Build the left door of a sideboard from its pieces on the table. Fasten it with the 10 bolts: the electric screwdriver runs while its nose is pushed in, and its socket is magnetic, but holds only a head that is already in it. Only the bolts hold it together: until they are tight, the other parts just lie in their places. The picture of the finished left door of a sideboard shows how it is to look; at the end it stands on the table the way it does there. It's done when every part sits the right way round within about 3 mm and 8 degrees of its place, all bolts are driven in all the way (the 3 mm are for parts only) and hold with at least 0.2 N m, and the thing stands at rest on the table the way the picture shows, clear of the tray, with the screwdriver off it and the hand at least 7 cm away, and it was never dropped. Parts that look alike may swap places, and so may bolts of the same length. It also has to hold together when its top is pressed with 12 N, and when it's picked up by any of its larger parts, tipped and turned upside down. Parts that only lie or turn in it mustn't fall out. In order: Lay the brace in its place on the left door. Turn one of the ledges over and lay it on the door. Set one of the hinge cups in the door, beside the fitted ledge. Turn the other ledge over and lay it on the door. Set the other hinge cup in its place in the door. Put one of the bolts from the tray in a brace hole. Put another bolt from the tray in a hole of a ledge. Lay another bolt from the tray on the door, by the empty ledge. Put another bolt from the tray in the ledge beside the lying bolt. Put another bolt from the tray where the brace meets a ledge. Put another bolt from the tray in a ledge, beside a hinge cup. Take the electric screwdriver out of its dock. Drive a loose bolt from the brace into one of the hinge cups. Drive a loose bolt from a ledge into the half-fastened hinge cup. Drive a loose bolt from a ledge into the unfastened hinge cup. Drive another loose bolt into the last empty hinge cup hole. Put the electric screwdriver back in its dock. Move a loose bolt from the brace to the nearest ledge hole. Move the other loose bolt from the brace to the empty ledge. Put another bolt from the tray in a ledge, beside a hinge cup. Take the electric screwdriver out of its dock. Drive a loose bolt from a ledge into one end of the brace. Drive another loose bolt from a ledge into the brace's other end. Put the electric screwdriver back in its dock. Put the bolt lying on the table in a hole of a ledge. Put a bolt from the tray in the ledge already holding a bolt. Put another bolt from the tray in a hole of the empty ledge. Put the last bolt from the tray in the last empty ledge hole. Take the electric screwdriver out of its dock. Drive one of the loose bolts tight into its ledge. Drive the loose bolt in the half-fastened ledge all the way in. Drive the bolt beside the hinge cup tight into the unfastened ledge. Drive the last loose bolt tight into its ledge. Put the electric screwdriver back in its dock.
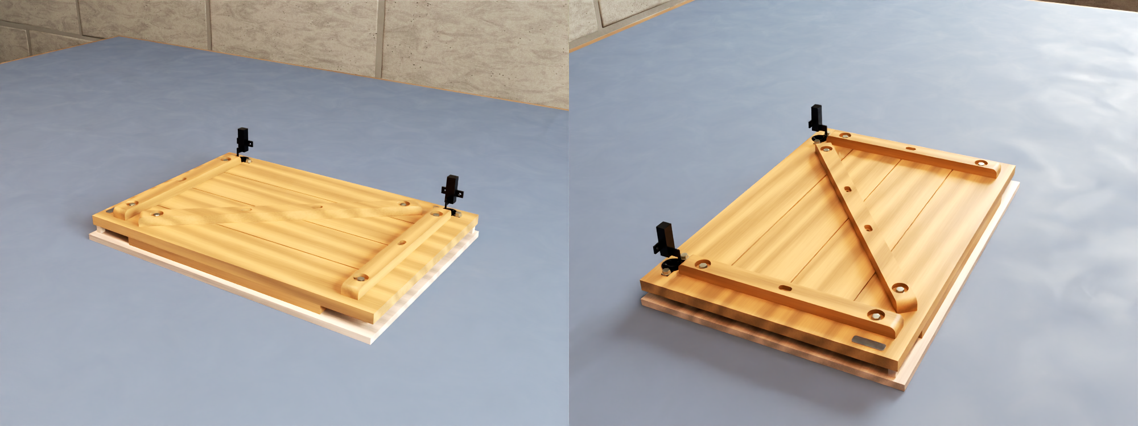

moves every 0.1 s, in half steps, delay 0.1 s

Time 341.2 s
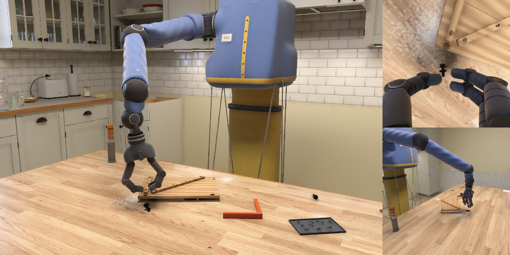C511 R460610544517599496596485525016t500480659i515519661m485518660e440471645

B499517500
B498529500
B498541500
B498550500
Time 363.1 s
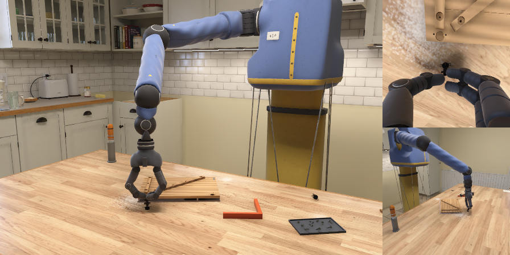C511 R461616539502599487600498501000t500486659i515509661m485508659e464471643

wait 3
Rt500501499i500499499
Rt500499500i500501500
Rt500498500i500502500m500502500
Rt500497500i500503500m500503500
Rt500500499i500504500m500504500
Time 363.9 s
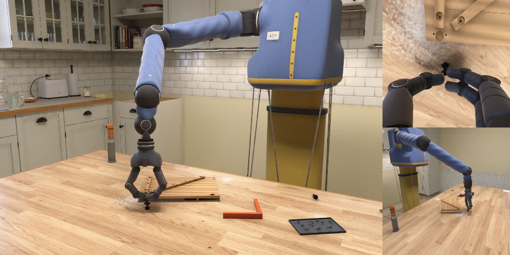C511 R461616539502599487600498501003t500484659i515510661m485509660e464471643

hold
Rt500502500
Ri500500499
R503490501t500501500
R504478503i500501500m500501501
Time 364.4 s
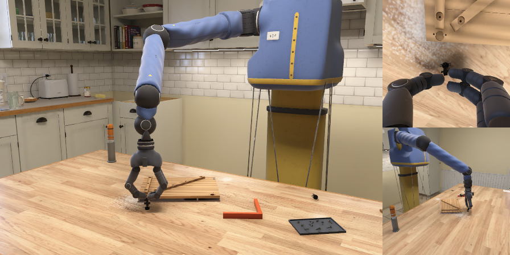C511 R461616539502599487600498501005t500485659i515513661m485512660e464471643

R504470503t500495500i500506500m500506501
R504468503
R501476502m500505500
hold
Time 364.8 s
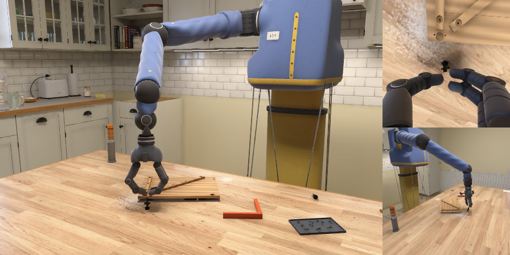C511 R461611539502599487600498501012t500482659i515517660m485516660e463468645

R503496501
hold
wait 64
R503492501
R504482503
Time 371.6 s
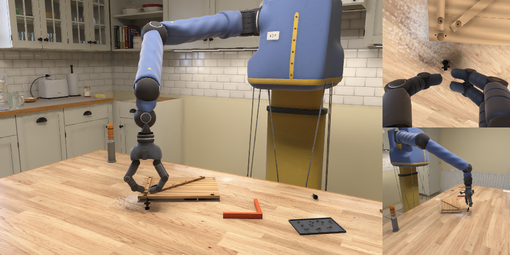C511 R461610539502599487600498501016t500480659i515519660m485518660e463467645

R502476504e502486495
R501474502
R500478500
R501488502
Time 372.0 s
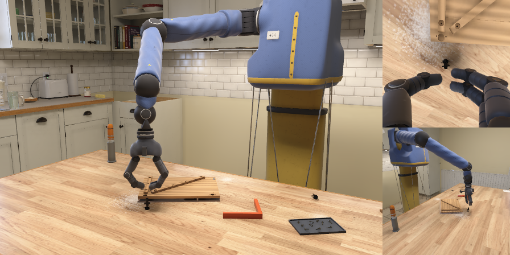C511 R461606540502599487600498501016t500480659i515519660m485518660e462463645

hold
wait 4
Rt500499500
Rt500491507i500508507m500508507
Rt500471518i500530518m500530518
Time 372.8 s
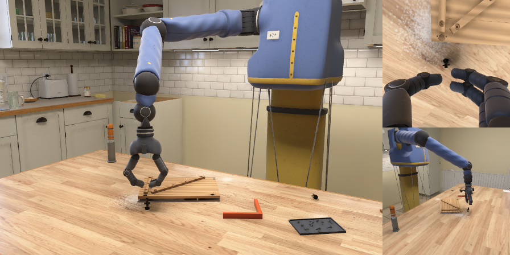C511 R461605540502599487600498501016t500480659i515519660m485518660e461463646

Rt500448520i500549520m500549520
Rt500442511i500556511m500557511
Rt500459501m500539501
Rt500479496i500520497m500521497
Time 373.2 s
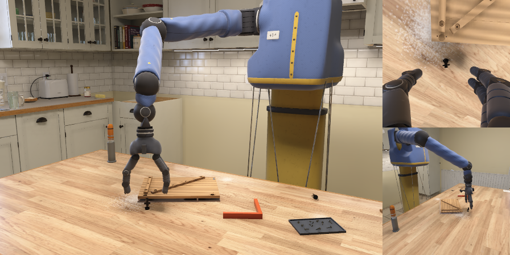C511 R461605540502599487600498501128t500423680i515573681m485574682e461463646

Rt500490497i500512497m500512497
hold
Rm500504499
hold
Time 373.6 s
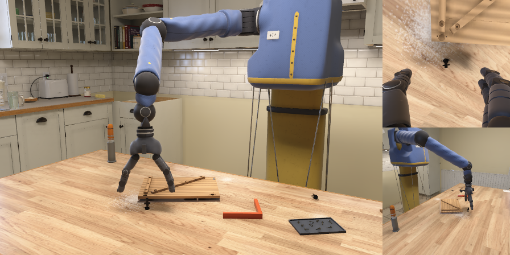C511 R461605540502599487600498501152t500408677i515590678m485590678e461463646

hold
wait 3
R503494501501498502500t500506500i500495500m500495500
R504484500501496502500t500513500i500488500m500488500
R506476499501488502500i500488500m500489500
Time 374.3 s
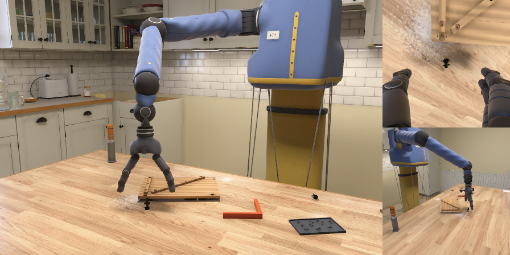C511 R461605540501599488600499501152t500409677i515589678m485589678e461463645

R507482501504466503500t500510500i500489500m500489500
R507494501505446506500t500507500i500489500m500489500
R509500500506438508500t500506500i500489500m500489500
R507500501506436508500t500506500i500489500m500489500e525496465
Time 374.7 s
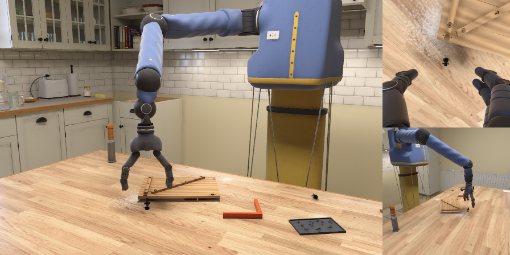C511 R462602539502599490597501526128t500423677i515574678m485574679e463458642

R507502501507434505500t500507500i500489500m500489500e524506471
R505502502506436504500t500507500i500489500m500489500e521514474
R506504504506434504500t500508500i500489500m500489500e523516475
R505500502506436504500t500508500i500488500m500489500e525514474
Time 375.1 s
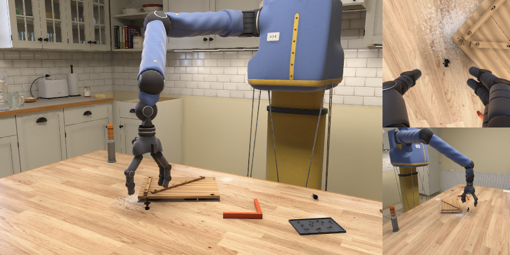C511 R463604540501600495576503564109t500430677i515562678m485562678e467458637

R508504503506446504500t500509500i500488500m500489500e522520476
R507504501505458502500t500509500i500488500m500488500
R505508502503478501500t500509500i500488500m500488500
R505516502t500509500i500488500m500488500
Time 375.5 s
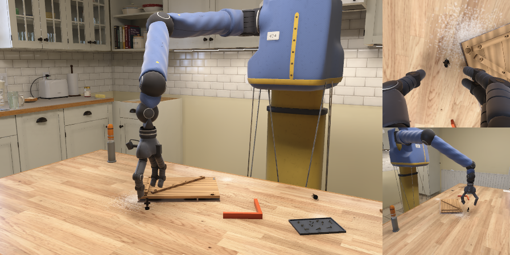C511 R464605540501600500538500593082t500442677i515546678m485547678e470459634

Rt500509500i500488500m500487500
Rt500511500i500488500m500487500
Rt500512500i500487500m500487500
R504498503t500512500i500487500m500487500
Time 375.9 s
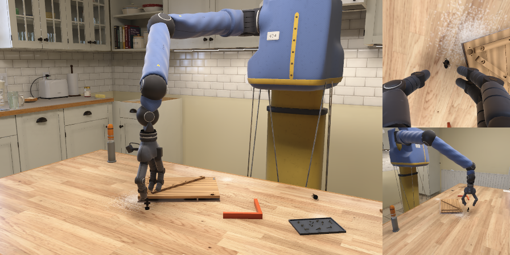C511 R464607540501600500535500594056t500453677i515532678m485532679e471460633

Rt500513500i500494500m500494500
R503498501t500513499i500494499m500494499
Rt500513499
Rt500503499i500498499m500498499
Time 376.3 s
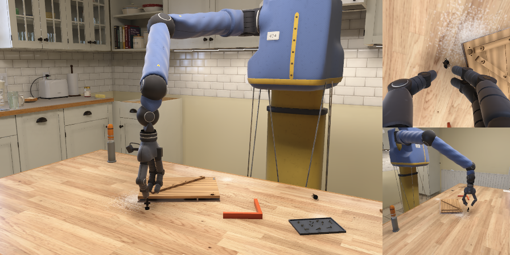C511 R464607540500600500536500593030t500469677i515521678m485521678e471460633

Rt500504499i500495499m500494499
Rt500509496i500490497m500490497
Rt500517494i500485495m500486495
Rt500516494m500488495
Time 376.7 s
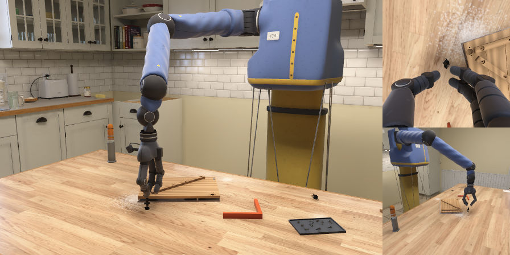C511 R464607540500600500536500593016t500477675i515515677m485515677e471460633

Rm500493497
Rt500504500i500499500m500499500
Rt500491506i500513505m500513505
Rt500490506m500513505
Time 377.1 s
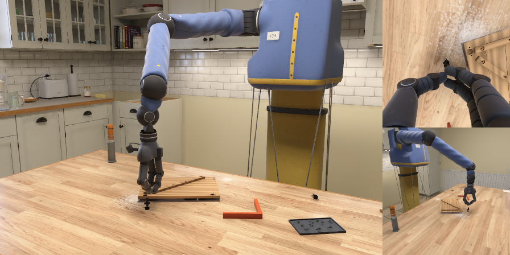C511 R464607540500600500536500593000t500491670i515505673m485505673e471460633

hold
hold
hold
hold
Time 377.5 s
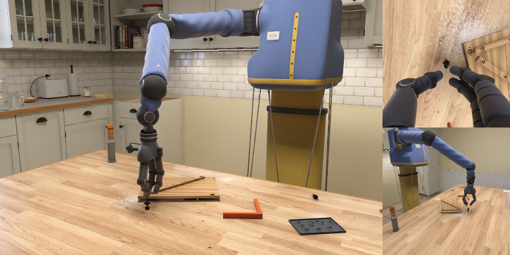C511 R464607540500600500536500593013t500481676i515517678m485517678e471460633

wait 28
R501504502
R496516502
R494522501
R496522500e513536491
R499520498
